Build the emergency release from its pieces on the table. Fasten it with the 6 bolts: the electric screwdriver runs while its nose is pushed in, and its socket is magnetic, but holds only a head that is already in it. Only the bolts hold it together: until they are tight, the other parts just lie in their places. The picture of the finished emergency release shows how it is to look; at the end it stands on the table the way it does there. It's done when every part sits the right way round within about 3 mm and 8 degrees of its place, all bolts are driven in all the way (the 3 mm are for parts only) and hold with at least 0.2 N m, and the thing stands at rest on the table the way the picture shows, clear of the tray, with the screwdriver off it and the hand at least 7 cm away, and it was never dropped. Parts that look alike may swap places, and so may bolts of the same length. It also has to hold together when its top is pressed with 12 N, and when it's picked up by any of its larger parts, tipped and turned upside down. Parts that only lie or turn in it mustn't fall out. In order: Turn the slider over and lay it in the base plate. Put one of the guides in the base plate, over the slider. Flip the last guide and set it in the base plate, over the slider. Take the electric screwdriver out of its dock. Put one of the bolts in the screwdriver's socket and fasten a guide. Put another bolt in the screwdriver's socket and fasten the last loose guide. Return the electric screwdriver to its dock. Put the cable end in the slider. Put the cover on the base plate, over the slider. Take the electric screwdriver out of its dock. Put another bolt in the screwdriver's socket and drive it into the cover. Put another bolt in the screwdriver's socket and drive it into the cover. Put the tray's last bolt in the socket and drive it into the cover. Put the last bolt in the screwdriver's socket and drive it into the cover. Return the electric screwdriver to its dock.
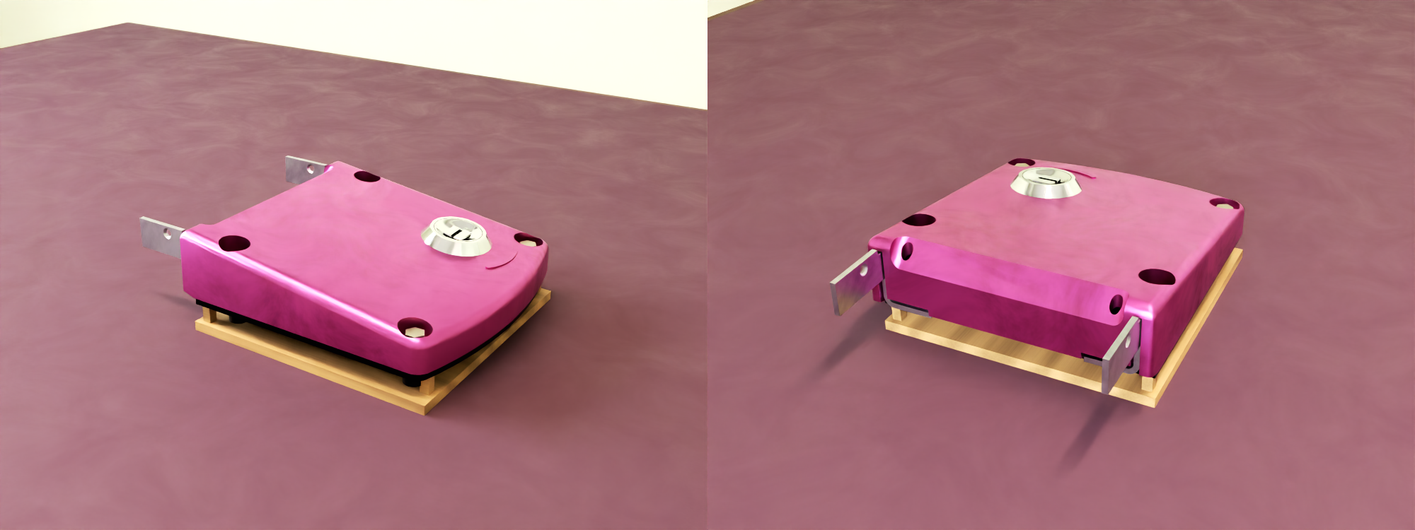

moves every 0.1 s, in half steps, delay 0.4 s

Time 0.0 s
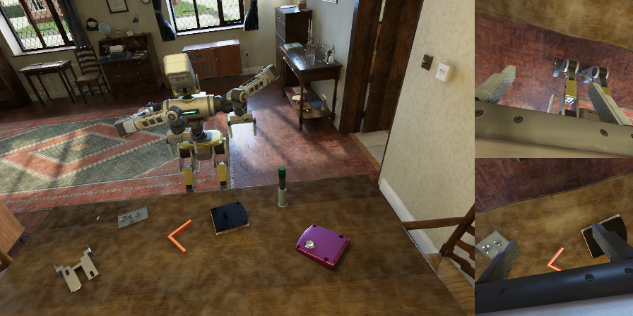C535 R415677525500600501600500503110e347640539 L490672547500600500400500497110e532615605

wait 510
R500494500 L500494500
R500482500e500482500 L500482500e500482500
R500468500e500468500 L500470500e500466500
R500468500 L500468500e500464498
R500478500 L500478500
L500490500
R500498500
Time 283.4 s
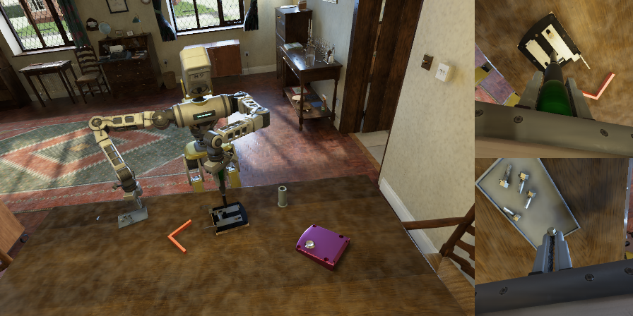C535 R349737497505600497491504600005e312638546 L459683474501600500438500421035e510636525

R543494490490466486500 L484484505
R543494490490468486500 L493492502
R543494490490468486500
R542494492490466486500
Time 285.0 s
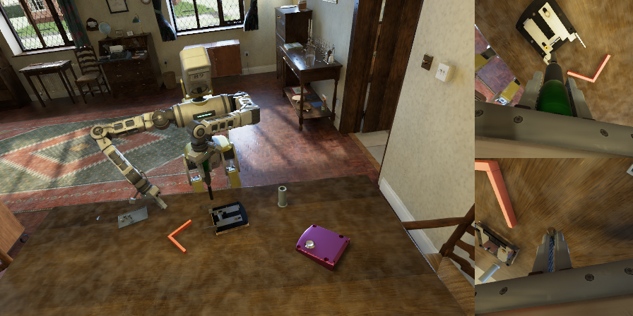C535 R385732489550586488423550541005e314647539 L448674476501600500438500421035e501632524

R542494492476474490500
R544496493476474490500
R543494490476474489500
R542494492476474489500
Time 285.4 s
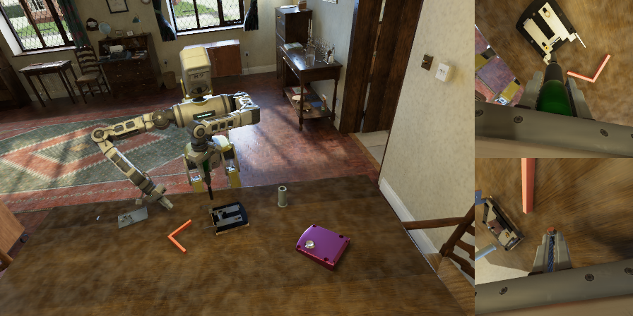C535 R393731488558580485422560518005e314650537 L448674476501600500438500421035e501632524

R540492492476474490500e512516483
R540490492474474490500
R542488492474474490500 L500498500501500498500
R542490494474476490500
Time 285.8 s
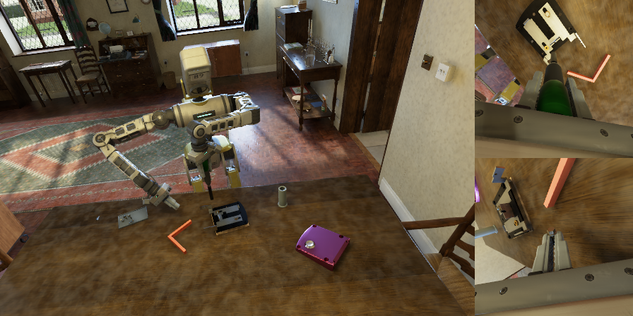C535 R402730486567572483426567492005e316654534 L448674476501600500438500421035e501632524

R542490492471478491500
R540490492469480491500
R539492489469482491500
R538494491469484491500 L500498500
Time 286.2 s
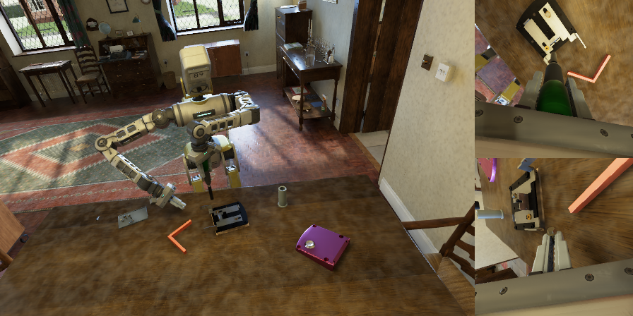C535 R413728484576563484437568462005e319660530 L448674476501600500438501421035e501631523

R540494492468484490500
R541492490465486491500
R539490489465486491500
R538490491467486492500
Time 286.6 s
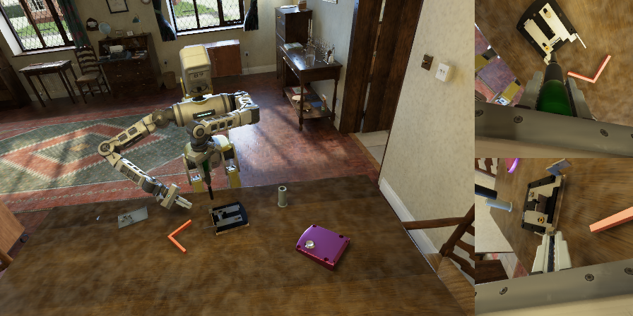C535 R421726482583553482448560439005e322666528 L448674476501600500438501421035e501631523

R540492493467486492500e519544500
R542494492466486489500
R542494494466486489500
R539494497467486492500
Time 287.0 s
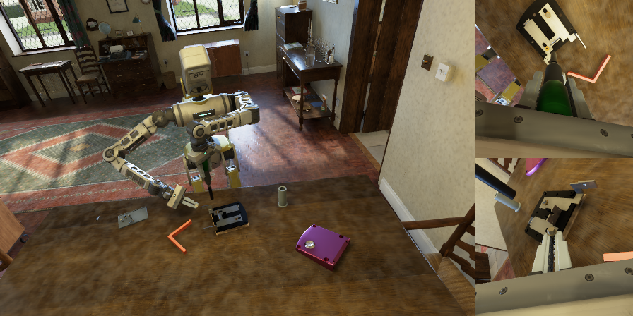C535 R429725480587544479458547423005e324672528 L448674476501600500438501421035e501631523

R540492498467486492500
R540492493465486491500
R538492493468488490500
R535492494471488491500
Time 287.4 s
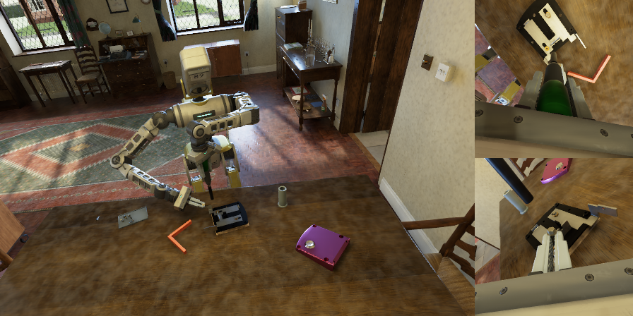C535 R438723478592533479469529409005e329683529 L448674476501600500438501421035e501631523

R524486497480492496500
R511478499490496499500
R504480501496498499500
R502490501
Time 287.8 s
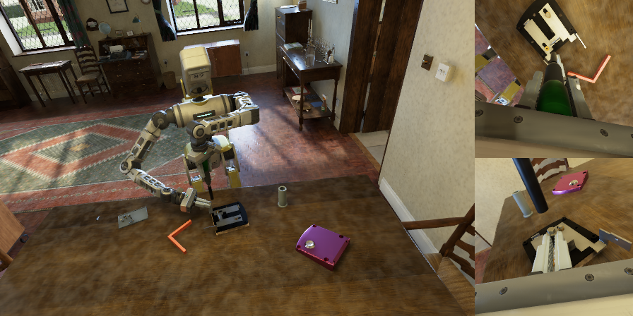C535 R447722477596520483481505402005e339696532 L448674476501600500438501421035e501631523

hold
R500498500
hold
hold
